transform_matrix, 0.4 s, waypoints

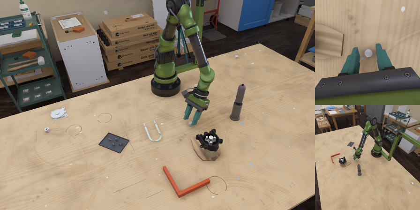R 323 -34 41, 11 -39 -91, -96 -27 0, 39. Camera 960 -464 783, -70 30 -65, 42 90 -4
matrix: 0.245 -0.964 0.107 0.323 -0.881 -0.267 -0.390 -0.034 0.404 0.001 -0.915 0.041; gripper: 0.039

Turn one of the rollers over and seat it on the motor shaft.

matrix: 0.239 -0.966 0.104 0.323 -0.881 -0.260 -0.394 -0.035 0.408 0.002 -0.913 0.032; gripper: 0.033
